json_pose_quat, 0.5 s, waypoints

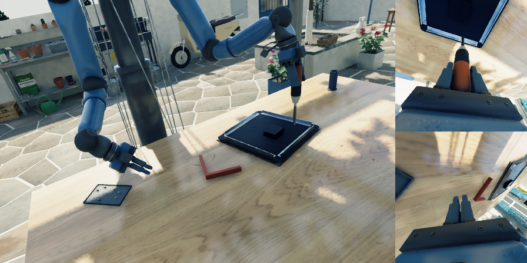R 445 -172 826, 23 64 -73, -41 74 52, 8. L 576 418 1009, 28 12 -95, -34 94 1, 39. Base. Camera 1183 -272 1342, -80 35 -49, 47 87 -16
{"right": {"position": [0.445, -0.172, 0.826], "rotation": [0.184, -0.162, 0.915, 0.319], "gripper": 0.008}, "left": {"position": [0.576, 0.418, 1.009], "rotation": [0.148, -0.172, 0.973, 0.033], "gripper": 0.039}, "base": [0.000, 0.000, 0.000]}

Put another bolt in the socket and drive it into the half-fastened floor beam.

{"right": {"position": [0.431, -0.268, 0.807], "rotation": [0.147, -0.381, 0.909, 0.088], "gripper": 0.009}, "left": {"position": [0.587, 0.502, 0.991], "rotation": [0.146, -0.251, 0.956, 0.045], "gripper": 0.029}}
